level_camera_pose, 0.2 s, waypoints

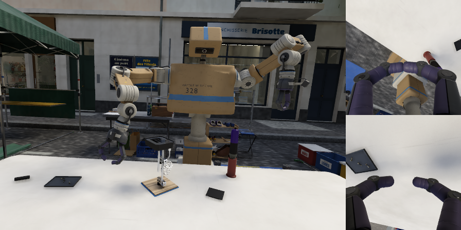R -260 314 698, -28 94 -17, 93 22 -30, 28, tips 0 -23 130, 0 22 131. L 504 76 791, 0 100 0, -80 0 -60, 0, tips 0 7 129, 0 -6 129. Base. Camera 409, 1 14 99, 100 -4 0
R435578425472594483593522470028t500500500i500500500 L626519448500600500420500440000t500500500i500500500 B500500500

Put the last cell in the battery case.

R432582424469593482582516445029 Lt500496498i500505497
